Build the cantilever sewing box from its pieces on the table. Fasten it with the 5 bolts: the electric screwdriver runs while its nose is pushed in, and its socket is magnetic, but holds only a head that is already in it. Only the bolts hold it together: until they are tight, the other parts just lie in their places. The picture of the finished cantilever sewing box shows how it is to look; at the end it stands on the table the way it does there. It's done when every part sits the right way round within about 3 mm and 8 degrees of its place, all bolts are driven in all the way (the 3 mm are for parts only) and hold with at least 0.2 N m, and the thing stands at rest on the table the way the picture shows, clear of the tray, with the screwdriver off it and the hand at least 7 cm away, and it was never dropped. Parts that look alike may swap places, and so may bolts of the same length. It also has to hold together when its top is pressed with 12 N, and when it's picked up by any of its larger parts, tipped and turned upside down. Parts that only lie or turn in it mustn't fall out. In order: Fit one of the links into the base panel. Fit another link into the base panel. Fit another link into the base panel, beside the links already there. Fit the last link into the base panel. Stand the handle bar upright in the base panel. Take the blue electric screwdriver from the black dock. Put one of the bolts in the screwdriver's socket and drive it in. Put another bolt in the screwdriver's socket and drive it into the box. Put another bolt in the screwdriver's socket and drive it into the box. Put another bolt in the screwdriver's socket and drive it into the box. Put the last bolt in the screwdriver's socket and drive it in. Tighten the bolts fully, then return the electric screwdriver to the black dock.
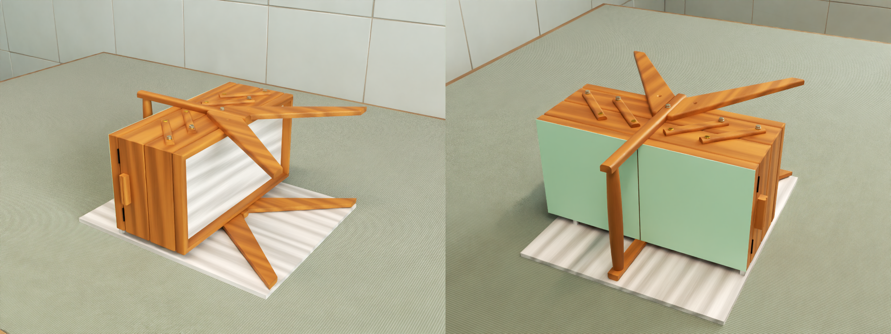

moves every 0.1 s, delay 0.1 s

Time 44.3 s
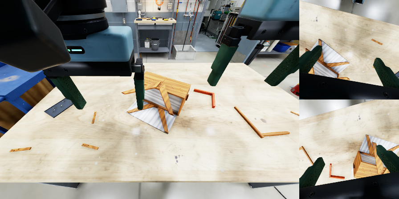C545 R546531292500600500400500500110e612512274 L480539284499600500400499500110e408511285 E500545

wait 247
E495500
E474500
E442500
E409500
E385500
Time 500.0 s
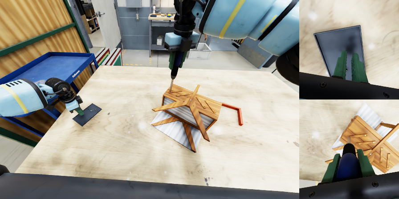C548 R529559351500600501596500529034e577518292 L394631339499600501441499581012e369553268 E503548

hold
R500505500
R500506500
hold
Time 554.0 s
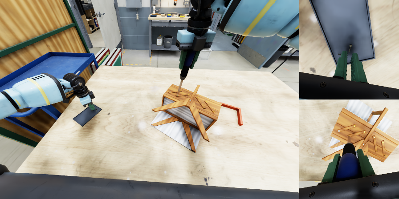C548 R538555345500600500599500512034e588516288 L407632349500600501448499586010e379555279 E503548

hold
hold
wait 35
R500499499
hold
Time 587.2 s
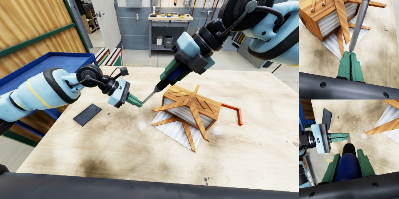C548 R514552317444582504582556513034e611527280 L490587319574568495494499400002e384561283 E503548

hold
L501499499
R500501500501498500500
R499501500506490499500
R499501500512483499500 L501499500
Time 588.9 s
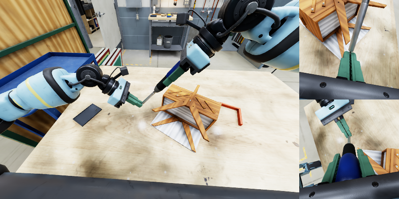C548 R514552318443582504524512596034e610533282 L491586319573568495494499400001e384560283 E503548

hold
hold
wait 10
R500500499500500500500
hold
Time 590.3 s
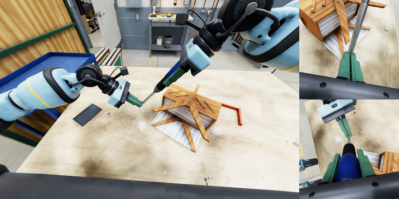C548 R514553318443582504520509597034e609534282 L491586319573568495494499400001e384560283 E503548

hold
hold
hold
hold
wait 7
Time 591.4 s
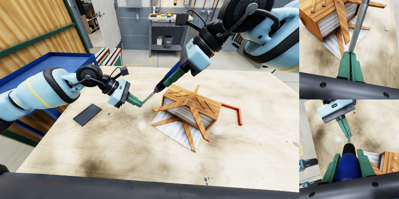C548 R514553318443582504520509597034e610534282 L491586318574567495494499400001e384560283 E503548

hold
hold
hold
hold
hold
hold
hold
hold
hold
hold
hold
R500499500
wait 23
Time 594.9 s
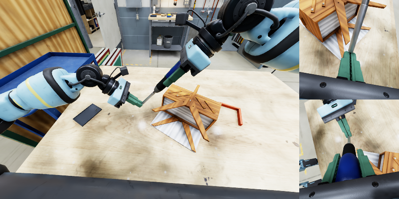C548 R514553318443582504520509597034e609534282 L491586319574567495494499400001e384560283 E503548

hold
hold
hold
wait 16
L500500500500500500514
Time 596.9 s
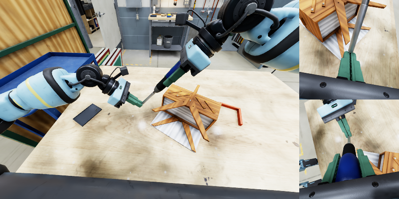C548 R514553318443582504520509597034e609534282 L491586319574567495494499400001e384560283 E503548

L500500500500500500507
hold
hold
R502496500 L498498500
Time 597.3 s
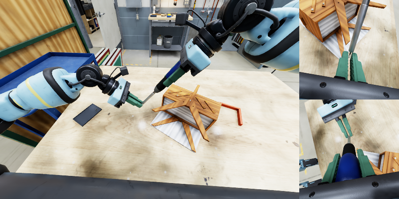C548 R514553318443582504520509597034e609534282 L491586319574567495494499400006e384560283 E503548

R508489499 L492493500
R515482499498502499500 L483487501499499501500
R523479499495507495500 L474482503496496502500
R529479501493511491500 L467482505492492504500
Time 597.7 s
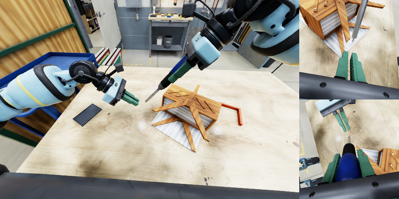C548 R519547318444583503523511597034e611532281 L485582319573568495495498400006e382558281 E503548

R534482503492515489500 L465487507489488507500
R537487504491517487500 L466493509487486509500
R539491504491518487500 L468498510486484510500
R540493505492519487500 L469502510486483510500
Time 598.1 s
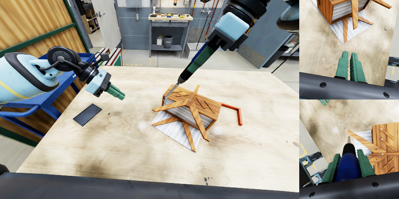C548 R534541319461592503547517587034e613524278 L470577322566575496515481403006e376553277 E503548

R540495506493519486500 L469505510487482510500
R539498507494519486500 L469507510487482510500
R539503508495519486500e504489492 L470509510488482510500e496491496
R538507507496519487500e505486489 L471510511489481510500
